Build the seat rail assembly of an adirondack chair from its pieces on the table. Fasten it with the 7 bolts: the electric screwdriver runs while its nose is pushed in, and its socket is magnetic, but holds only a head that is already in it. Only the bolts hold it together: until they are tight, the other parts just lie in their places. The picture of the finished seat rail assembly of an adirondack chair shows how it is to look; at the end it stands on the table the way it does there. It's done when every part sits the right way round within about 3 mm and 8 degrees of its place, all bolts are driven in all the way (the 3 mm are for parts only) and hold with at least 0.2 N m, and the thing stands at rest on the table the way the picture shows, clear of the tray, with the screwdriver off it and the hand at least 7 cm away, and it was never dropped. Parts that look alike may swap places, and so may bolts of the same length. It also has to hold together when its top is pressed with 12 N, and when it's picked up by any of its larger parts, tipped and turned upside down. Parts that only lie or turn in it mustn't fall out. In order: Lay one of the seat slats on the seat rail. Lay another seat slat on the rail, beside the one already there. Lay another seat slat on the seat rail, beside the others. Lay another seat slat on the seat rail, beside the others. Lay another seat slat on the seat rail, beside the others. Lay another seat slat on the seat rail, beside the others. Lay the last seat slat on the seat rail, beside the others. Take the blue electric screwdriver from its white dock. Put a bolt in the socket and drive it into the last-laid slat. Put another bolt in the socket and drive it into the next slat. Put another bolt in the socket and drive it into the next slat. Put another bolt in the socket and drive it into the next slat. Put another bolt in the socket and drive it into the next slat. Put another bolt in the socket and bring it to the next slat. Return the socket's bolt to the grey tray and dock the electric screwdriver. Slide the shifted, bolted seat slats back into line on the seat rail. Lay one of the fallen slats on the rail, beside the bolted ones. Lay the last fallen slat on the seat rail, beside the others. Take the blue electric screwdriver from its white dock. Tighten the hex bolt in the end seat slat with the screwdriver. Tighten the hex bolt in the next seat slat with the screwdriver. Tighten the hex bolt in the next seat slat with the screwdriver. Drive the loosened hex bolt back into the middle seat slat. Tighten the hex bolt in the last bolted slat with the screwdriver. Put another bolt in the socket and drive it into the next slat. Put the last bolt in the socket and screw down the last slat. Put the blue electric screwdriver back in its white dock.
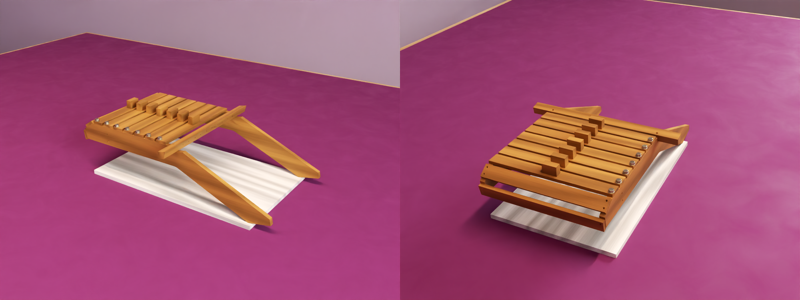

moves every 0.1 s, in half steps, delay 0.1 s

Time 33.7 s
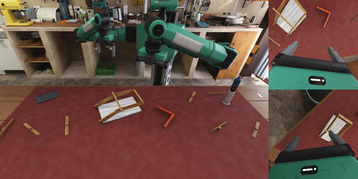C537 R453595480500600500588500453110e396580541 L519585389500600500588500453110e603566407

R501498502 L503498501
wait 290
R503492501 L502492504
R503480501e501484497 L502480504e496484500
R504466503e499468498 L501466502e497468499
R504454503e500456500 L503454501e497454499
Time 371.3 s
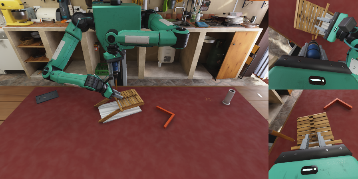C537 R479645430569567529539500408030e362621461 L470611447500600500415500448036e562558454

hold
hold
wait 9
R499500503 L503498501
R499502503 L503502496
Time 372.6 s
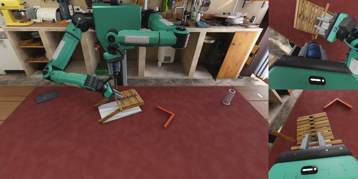C537 R479646430569567529539500408030e362621461 L470611447500600500415500448036e563558454

R500506500 L505506496
R502508499 L506508495
R503510501 L505506496
R501512502 L504502498
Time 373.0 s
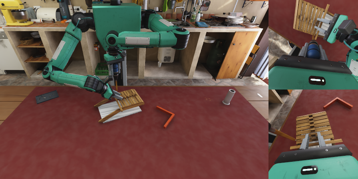C537 R479647430568567529539500408030e362621461 L471613446500600500415500448036e563559454

R501512502 L501500502
R502510499 L501498502
R503508501
R501506502
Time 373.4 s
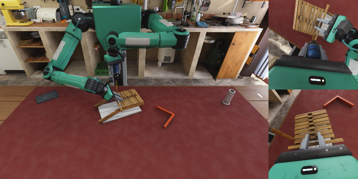C537 R479650429569567529539500408030e362622462 L471614445500600500415500448036e563560454

hold
R499504503
hold
hold
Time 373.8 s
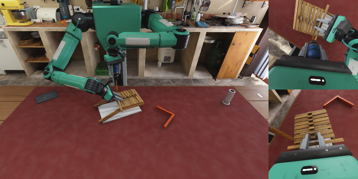C537 R479650429569566529539500408030e362622462 L471613446500600500415500448036e563559454

hold
R502504504
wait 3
L502498504
L502500504
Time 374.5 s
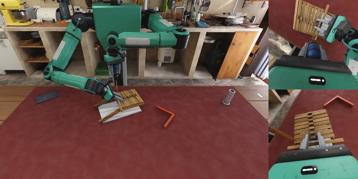C537 R479650429569566529539500408030e362622462 L471614446500600500415500448036e563560454

L501502502
hold
L503500501
L503500501
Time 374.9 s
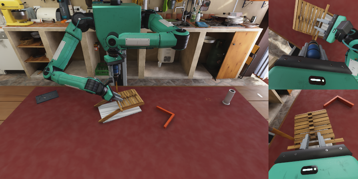C537 R479650429569566529539500408030e362622462 L471614445500600500415500448036e563560454

L501502502
R501498502500500500500 L501496502
hold
hold
hold
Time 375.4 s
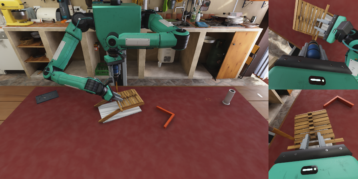C537 R479650429569566529539500408030e362622462 L471614445500600500415500448036e563560454

hold
hold
hold
hold
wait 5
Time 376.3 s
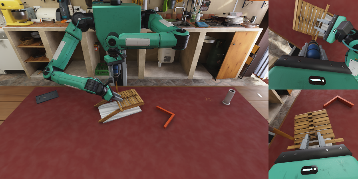C537 R479650429569566529539500408030e362622462 L471614445500600500415500448036e563560454

hold
R502502504
R500506504499498503500 L499498503
R500508504 L500498504
R500508504 L501500506
L502500508
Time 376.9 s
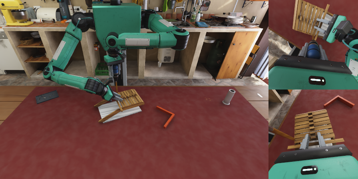C537 R479650430569567530540500408030e362622462 L471614446500600499415500448036e563560454

L502500508
L501500506
L499498503
L498494501
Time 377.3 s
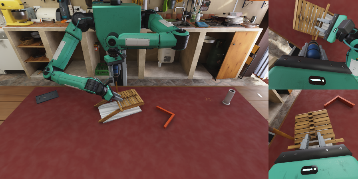C537 R479650430569566530540500408030e362622462 L470615446500600499415500448036e563560454

L499494498
hold
L503496501
L505498502
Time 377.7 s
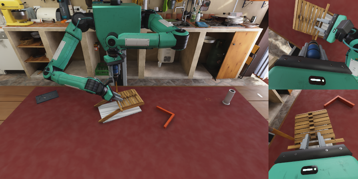C537 R479650430569566530540500408030e362622462 L470615446500600500415500448036e563560454

L505498502
L505498502
L504496505
L503496505
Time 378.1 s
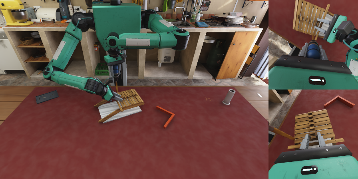C537 R479650430569566530540500408030e362622462 L471615446499600500415499448036e564561455

L500496504
L499496503
L498496501
hold
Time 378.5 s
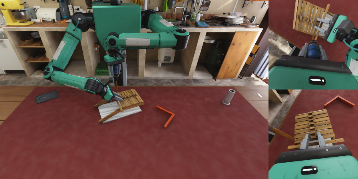C537 R479650430569566530540500408030e362622462 L471615446500600499415500448036e563560454

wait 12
L501498502
hold
L499500503
L500500504
L502502504
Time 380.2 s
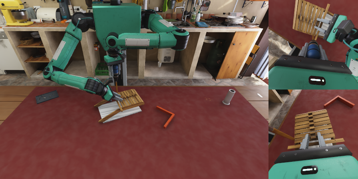C537 R479650430569566530540500408030e362622462 L470615446500600499415500448036e563560454

L502502504
L502504504
L499502503
R501498502500500500500 L501496502
